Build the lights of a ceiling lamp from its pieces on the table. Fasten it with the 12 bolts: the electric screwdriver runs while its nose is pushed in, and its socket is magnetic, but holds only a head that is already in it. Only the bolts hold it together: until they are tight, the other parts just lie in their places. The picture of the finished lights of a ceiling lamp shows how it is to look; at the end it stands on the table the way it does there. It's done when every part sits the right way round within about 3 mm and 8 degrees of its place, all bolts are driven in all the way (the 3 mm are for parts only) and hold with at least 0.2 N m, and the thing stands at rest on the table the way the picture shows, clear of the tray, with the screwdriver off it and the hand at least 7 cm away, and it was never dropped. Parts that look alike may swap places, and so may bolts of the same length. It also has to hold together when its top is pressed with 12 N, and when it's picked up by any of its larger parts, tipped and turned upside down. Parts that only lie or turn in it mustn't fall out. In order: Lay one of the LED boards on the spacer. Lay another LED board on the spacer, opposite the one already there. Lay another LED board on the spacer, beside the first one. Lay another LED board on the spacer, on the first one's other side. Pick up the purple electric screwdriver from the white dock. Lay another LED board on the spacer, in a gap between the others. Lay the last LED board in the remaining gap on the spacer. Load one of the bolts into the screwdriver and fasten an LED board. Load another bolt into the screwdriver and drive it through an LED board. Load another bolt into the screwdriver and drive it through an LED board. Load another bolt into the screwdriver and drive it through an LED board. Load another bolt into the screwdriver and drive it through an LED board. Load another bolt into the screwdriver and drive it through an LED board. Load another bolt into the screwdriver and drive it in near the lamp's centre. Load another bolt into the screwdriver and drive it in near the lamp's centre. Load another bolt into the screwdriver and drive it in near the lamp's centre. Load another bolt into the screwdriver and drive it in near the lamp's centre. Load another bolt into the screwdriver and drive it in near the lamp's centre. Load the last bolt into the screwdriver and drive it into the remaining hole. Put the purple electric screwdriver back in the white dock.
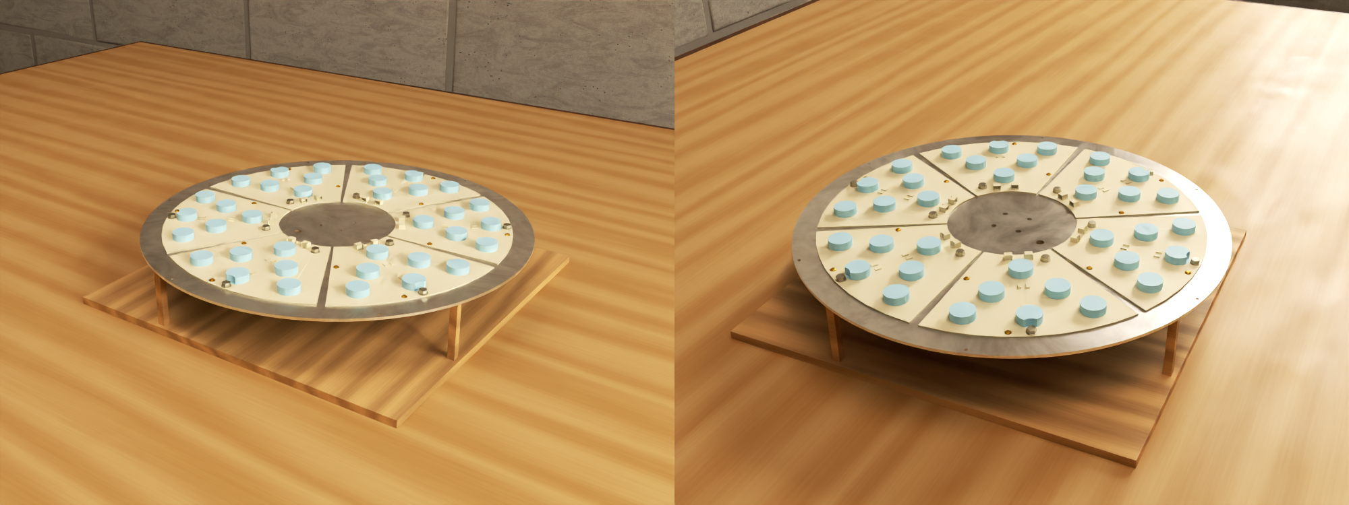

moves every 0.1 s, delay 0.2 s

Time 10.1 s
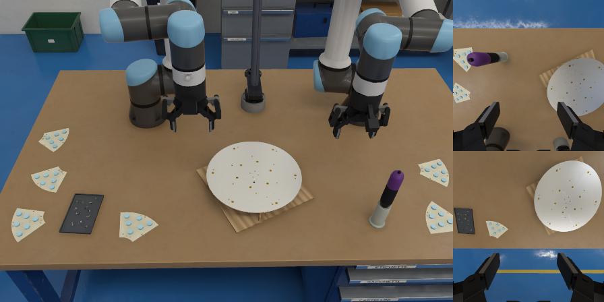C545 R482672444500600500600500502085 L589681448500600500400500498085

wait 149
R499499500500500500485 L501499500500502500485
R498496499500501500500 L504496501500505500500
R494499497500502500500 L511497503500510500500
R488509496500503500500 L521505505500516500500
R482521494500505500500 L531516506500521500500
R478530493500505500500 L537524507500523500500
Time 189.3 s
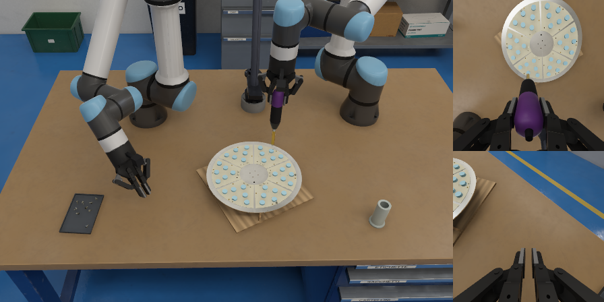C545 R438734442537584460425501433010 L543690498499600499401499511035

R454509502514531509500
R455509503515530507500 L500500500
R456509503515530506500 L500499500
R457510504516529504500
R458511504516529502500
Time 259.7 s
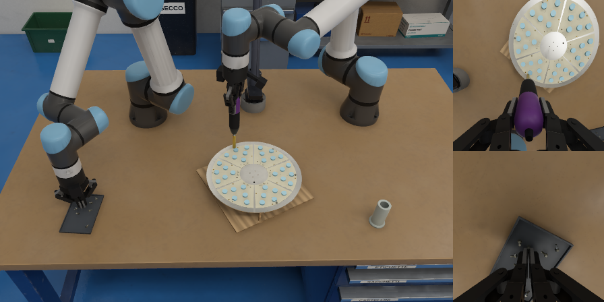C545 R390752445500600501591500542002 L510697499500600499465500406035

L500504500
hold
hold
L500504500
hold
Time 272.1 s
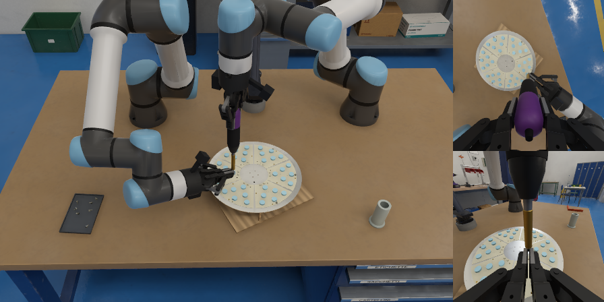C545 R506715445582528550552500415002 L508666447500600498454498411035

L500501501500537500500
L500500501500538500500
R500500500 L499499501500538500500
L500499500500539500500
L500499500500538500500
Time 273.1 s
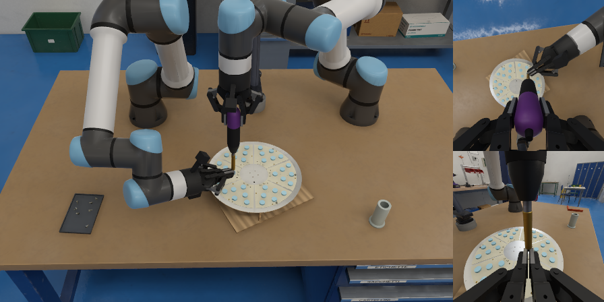C545 R506715445582527550552500415002 L508667448500600499401500511035

hold
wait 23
R500500500500500500514
R500500500500500500508
hold
hold
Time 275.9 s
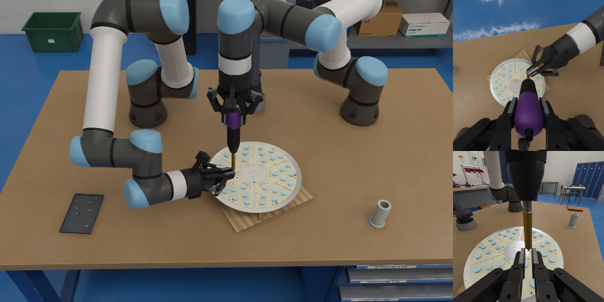C545 R506715445582528550552500415014 L508667448500600499401500511035

L500498500
R497503498 L500494500
R492506496 L500489501
R483510494499501501500 L498491503
R473513494498502503500 L495496507
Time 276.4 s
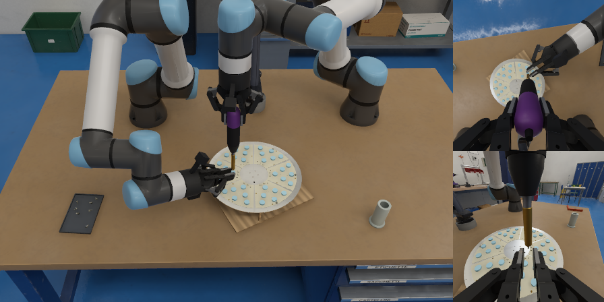C545 R504716444582527550552500415014 L508665448500600499401500511035

R463514496496504507500 L490508513
R456514499494507511494 L486518520
R454512501493508513500 L483526526
R452512502493509515500 L481530529500500501500
R452511502493510517500 L480532529
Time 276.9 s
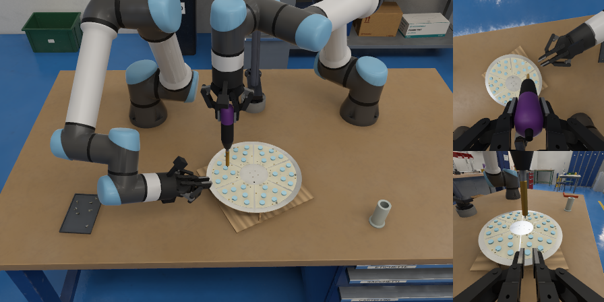C545 R484723442582543539543500410007 L502672456500600499401500511035

R451511503493510518500 L480533529
R452511503494510517500 L485529523501500500500
R451511503495510518500 L489525517
R451511504495510518500 L495519509
R452510503496510518500 L499512504
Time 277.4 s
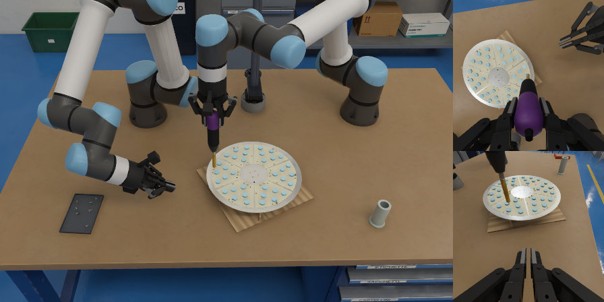C545 R457730444570569518525500403006 L493689470499600500401499511035

R451510503497509518500 L500505501
R450510503497509518500 L500500500
R449511503498510519500
R450511504499510519500
R450512504500510519500
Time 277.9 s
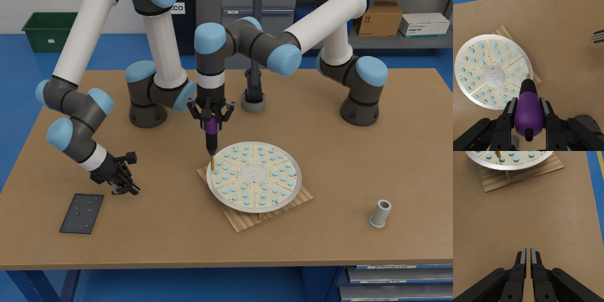C545 R429735445547588503507500400006 L493693471499600500401499511035

R451512503500510518500
R451512503501510518500
R454513504502509518500
R461514503502508517500
R469514502502508515500
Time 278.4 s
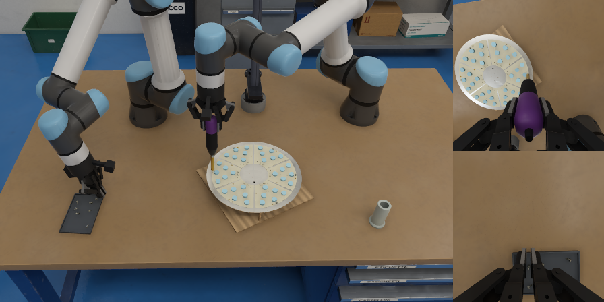C545 R402742447516599498488500401006 L493693471499600500401499511035

R481513502501506511500
R492510501501503507500
R498506500500501504500
hold
hold
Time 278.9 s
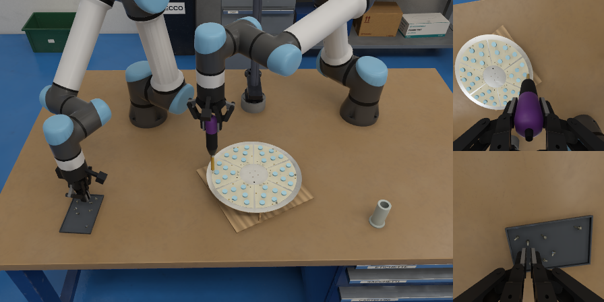C545 R393748448500600500479500402006 L493693471499600500401499511035

R500500500 L500499500
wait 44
R500502501 L500500500
R500504501501500500500 L500501501
R499505501 L500503501
R499505501 L500503501
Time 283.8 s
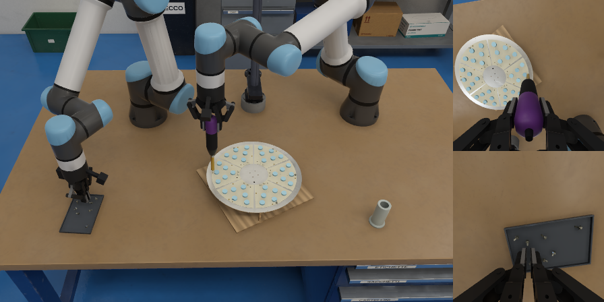C545 R393749448499600500479499402006 L493693471499600500401499511035

R500505501 L500503501
R500505500 L500503500
R500504500 L500502500
L500501500
R500501500 L500500500
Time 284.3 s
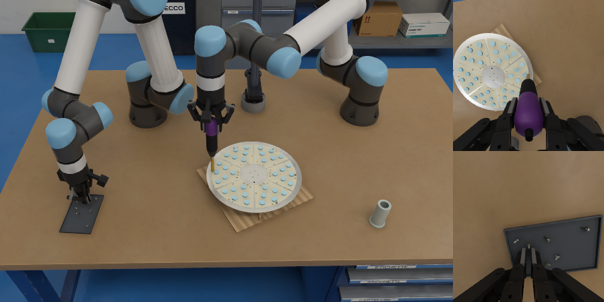C545 R392751449499600500479500402006 L493695471499600500401499511035

hold
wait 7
L500499500
L500502500
L500505500
L500506500
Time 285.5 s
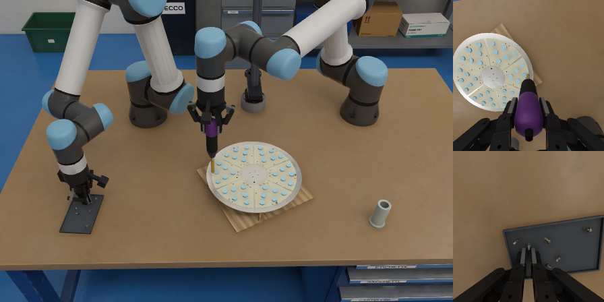C545 R393752449499600500479500402006 L493696471499600500401499511035

L500507500
L500505500
hold
hold
L500505500
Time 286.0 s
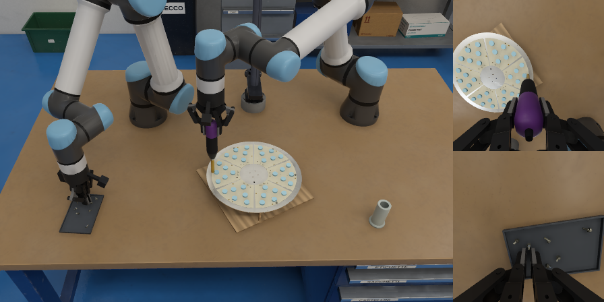C545 R393752449499600500479500402006 L493697471499600500401499511035

hold
L500505500
hold
L500505500
hold
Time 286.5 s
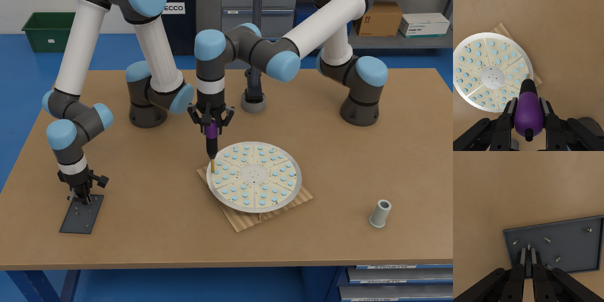C545 R393752449499600500479500402006 L493697471499600500401499511035

L500505500
hold
L500505500
hold
L500505500
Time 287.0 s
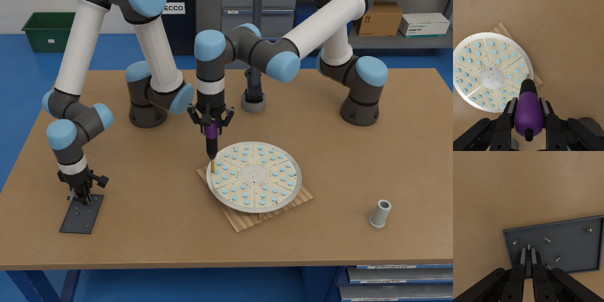C545 R393752449499600500479500402006 L493698471499600500401499511035

hold
hold
L500505501
hold
L500505500
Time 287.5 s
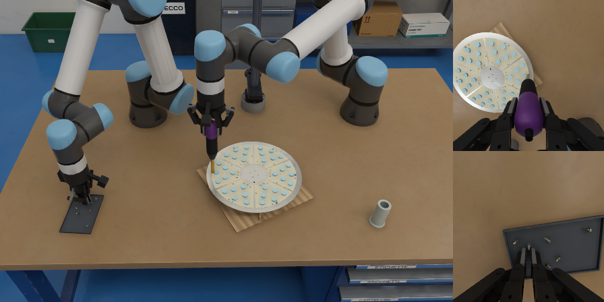C545 R393752449499600500479500402006 L493698471499600500401499511035

hold
L501505500
hold
L500505500
L500506500
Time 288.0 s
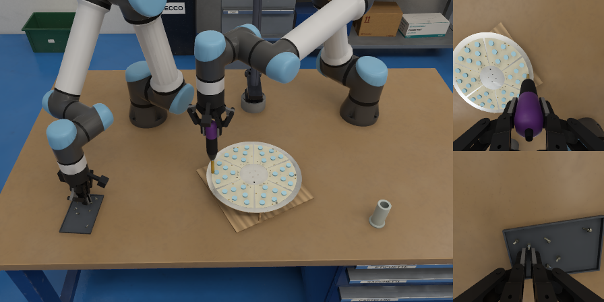C545 R393752449499600500479500402006 L493698471499600500401499511035

hold
hold
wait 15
L500505501
R500500499 L500503501
L500501500
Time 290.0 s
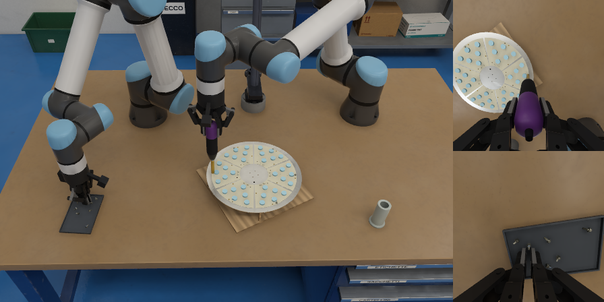C545 R393752449499600500479500402006 L493698471499600500401499511035

R501500499500501500500 L500500500500499501500
R501500499 L500499500500498501500
R501500498 L500498500500498500500
R502500498 L500499500
L500497500
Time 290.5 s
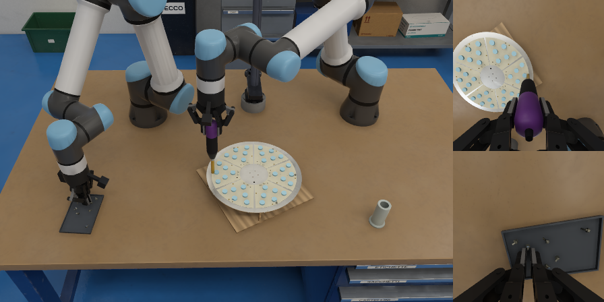C545 R393752448499600500478500402006 L493697471499600500400499509035

R500500500500500500494 L500496500
L500495500
L500495500
hold
hold
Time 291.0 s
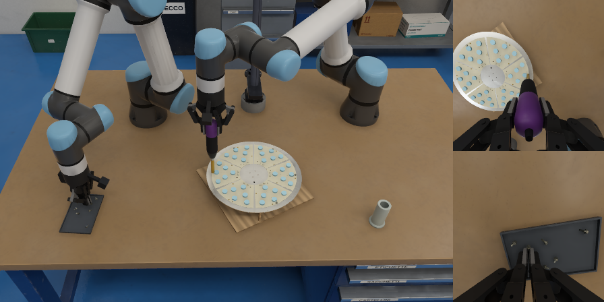C545 R393752448499600500478500402002 L493696471499600500400499509035

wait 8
L500498500
R500496500 L501493500
R502490500499499499500 L502487499
R510484499499498497500 L505476492
R521481498499497494500 L509468485
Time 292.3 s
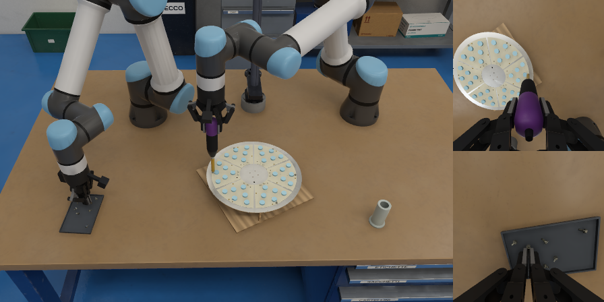C545 R394750448500600499479499402002 L493693471499600500400499509035

R534481498499494490500 L514462478
R543481497498492486500 L517461473
R548483496498491484500 L519462470500501500500
R550485496499490483500 L520464469
R550486497499490482500 L519468471500501500500
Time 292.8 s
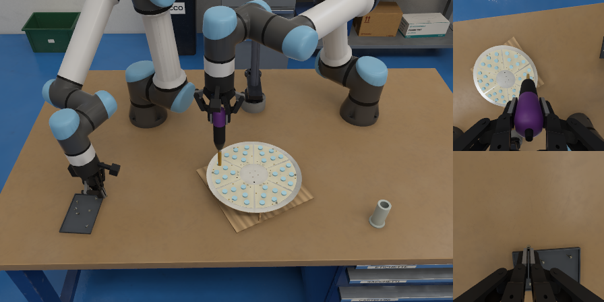C545 R413740446519598498491499400002 L501674458499600500400499510035

R551485497500491482500 L517471473
R550486497500491482500 L513480480
R550487497501490482500 L509490486
R549487497502490482500 L505500492
R549487497503490482500 L502505497
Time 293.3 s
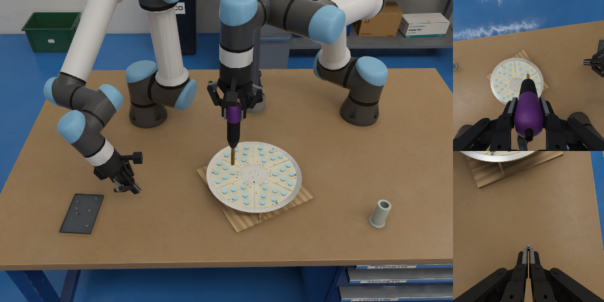C545 R440732445548588504509499400002 L509661446499600500401499510035

R549486497503491482500 L500504499
R550485497503491482500
R549486498504491483500 L500499500
R550486498505490483500
R549486497505490483500
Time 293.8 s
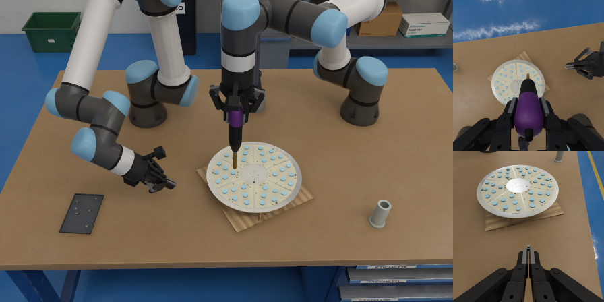C545 R468725444570568520527500404002 L510663445499600500401499510035

R548486497506491483500
R549486498507491483500
R547486499507491483500
R541489501507491485500
R534492503507492487500
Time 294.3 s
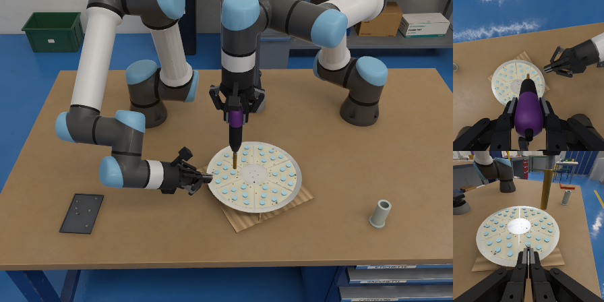C545 R495717443581542540544499410002 L510663445499600500401499510035

R523496504506495491500
R513499504504497494500
R506500502
L500499500
R500500500
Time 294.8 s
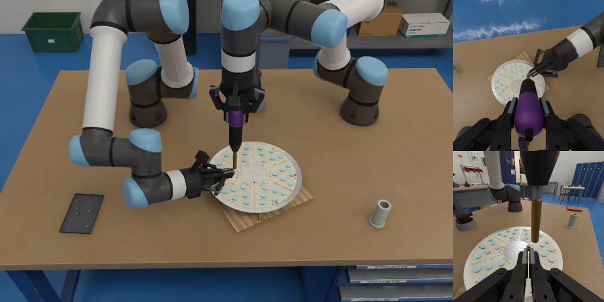C545 R506715445582527550552500415002 L510663445499600500401499510035

hold
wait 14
L500499501
L500500503
L499502505
L499503505
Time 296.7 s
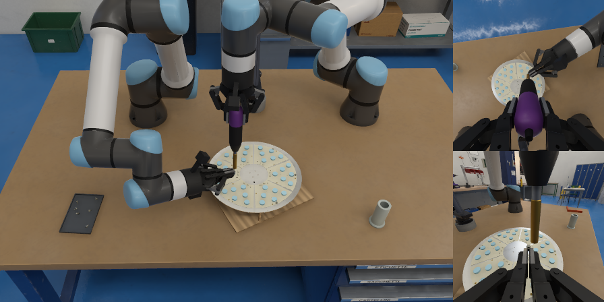C545 R506715445582527550552500415002 L510663446499600500401499510035

L499503505
R500499500 L500503503
L500503501
L500502500
hold
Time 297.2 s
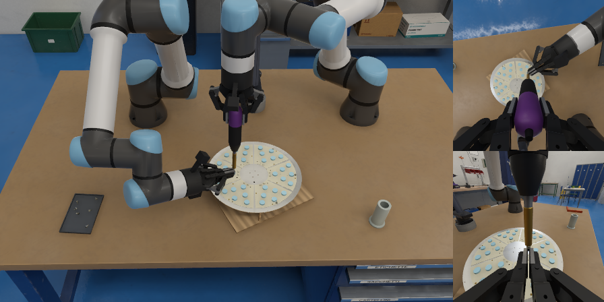C545 R506714445582527550552500415002 L509666448499600500401499510035

L499501500
hold
L498501499
hold
L499501499500493501500
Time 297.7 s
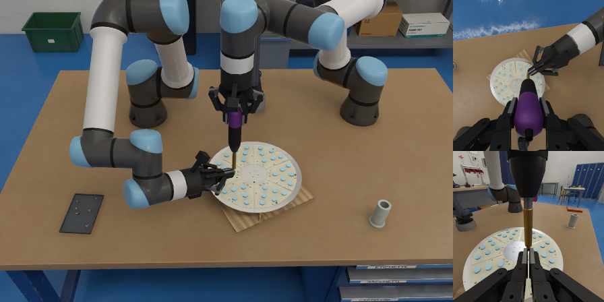C545 R506715445582527550552500415002 L509666447499600500401499510035

L500501500500484501500
L500501500500474501500
L500501500500466500500
L500501499500463500500
L501501499500463500500
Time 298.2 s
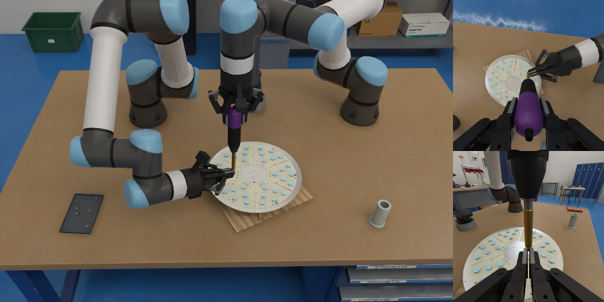C545 R506715445582527550552500415002 L509666447499600500404499473035

L501501499500462500500
L500501500500461500500
L500501500500461500500
L500500500500463500500
L501501499501477500500
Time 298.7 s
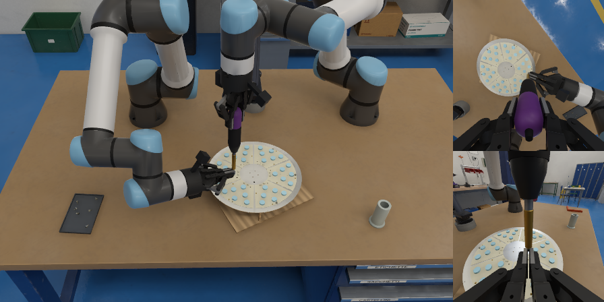C545 R506715445582527550552500415002 L509666447499600499447499415035

L501500500500492500500
L500500500500499500500
hold
L500500500
hold
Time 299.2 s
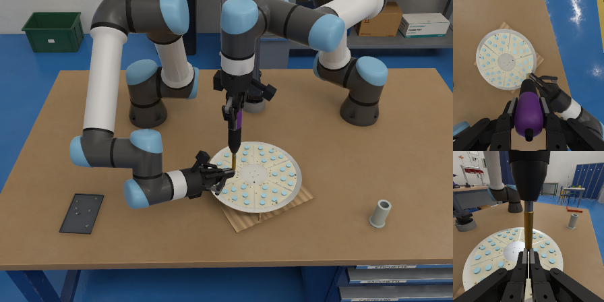C545 R506715445582527550552500415002 L509667447499600500465499406035

hold
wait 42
R500500500500500500514
R500500500500500500508
hold
hold
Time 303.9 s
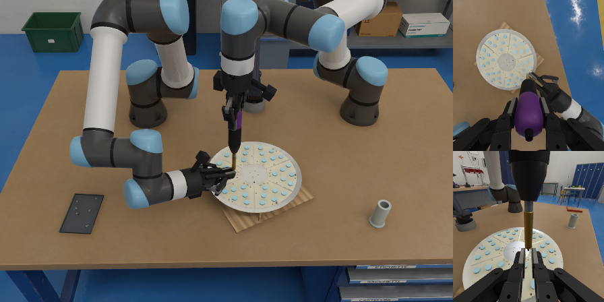C545 R506715445582527550552500415012 L509667447499600500465499406035

R498502498 L500496500
R494505496 L500491500
R486509494 L500492499
R475513493498499502500 L500499498
R465515494497499506500 L500511496
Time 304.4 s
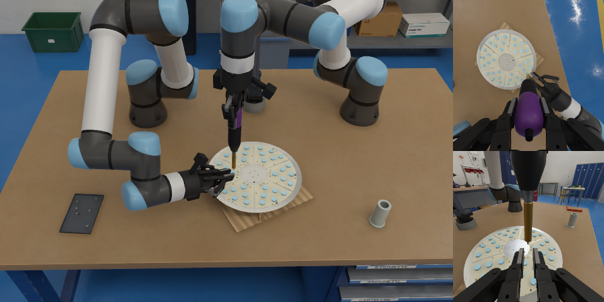C545 R503717443582527550552499414014 L509665447499600499465499406035

R455514496495498509500 L499524494
R450513498492497512496 L499535492
R448512500491497514500 L500541491500500499500
R449511501491497515500 L500540492
R449511501491497515500 L500534494
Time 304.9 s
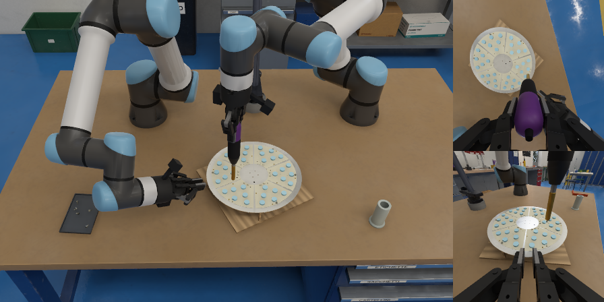C545 R478724441574546548555499416010 L509680443500600500465500406035

R447511500490497515500 L500526497
R448511500490497515500 L500516499
R448510500490496515500 L500507500
R447510499489496515500 L501502500
R447510499489497515500
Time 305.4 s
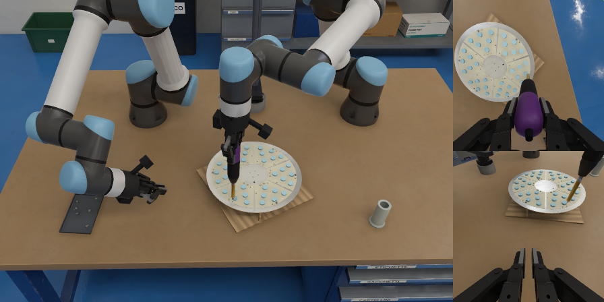C545 R450730441557571541559499419010 L509693441500600500465500406035

R448510500490497515500
R448509500489497515500
R447510500489497514500
R447510500489496514500
R447511500489497515500
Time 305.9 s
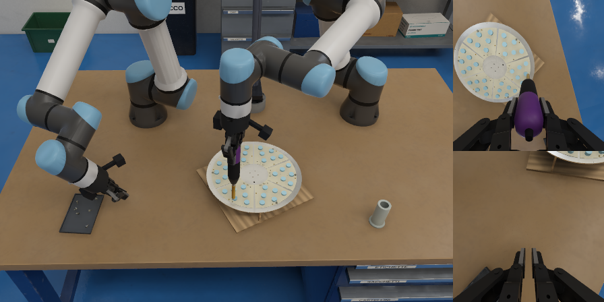C545 R420736441535590527563499422010 L509693441500600500465499406035

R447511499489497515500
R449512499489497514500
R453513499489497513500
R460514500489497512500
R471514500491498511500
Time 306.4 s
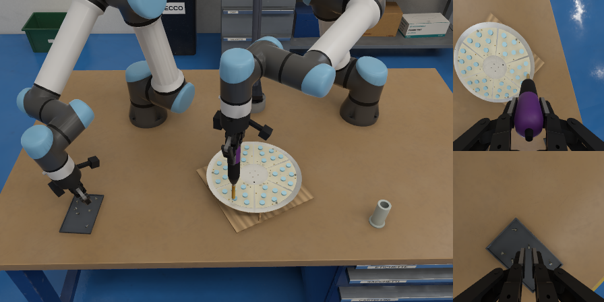C545 R392742440511599510567500426010 L509693441500600500465499406035

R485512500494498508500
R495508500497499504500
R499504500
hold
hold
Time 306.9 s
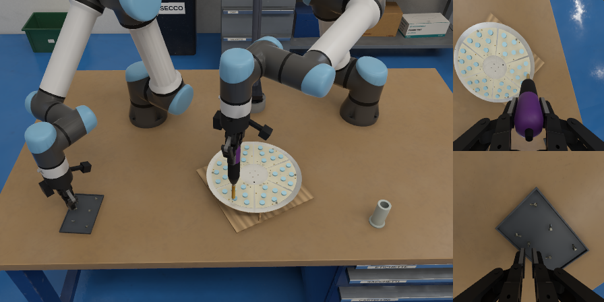C545 R384747441500600500569500428010 L509693441500600500465500406035

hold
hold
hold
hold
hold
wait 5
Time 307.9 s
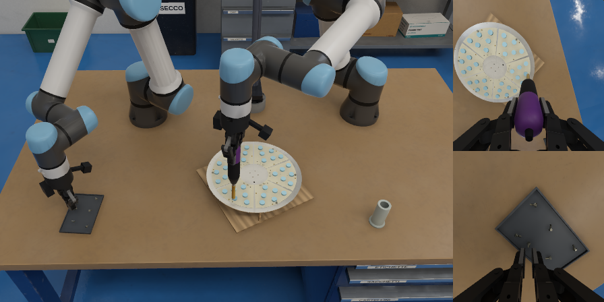C545 R384747441500600500569500428010 L509693441500600500465500406035

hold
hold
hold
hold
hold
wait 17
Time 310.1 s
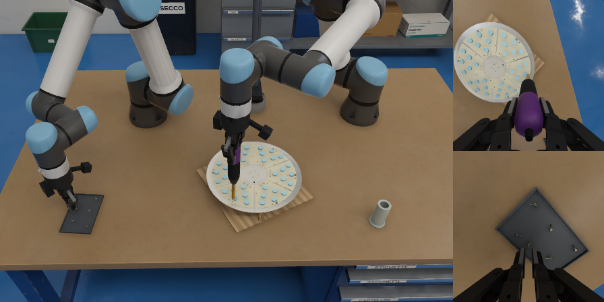C545 R384747441500600500569500428010 L509693441500600500465500406035

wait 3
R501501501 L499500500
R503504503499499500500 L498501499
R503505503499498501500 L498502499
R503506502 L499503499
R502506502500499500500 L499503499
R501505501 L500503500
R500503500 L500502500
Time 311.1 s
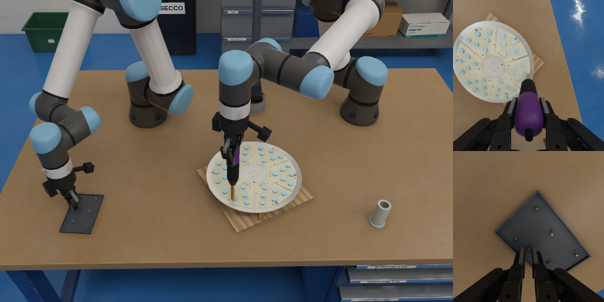C545 R385750442499600499570500429010 L508695441500600500465500406035

R500503500
L500500500
hold
hold
L500498500
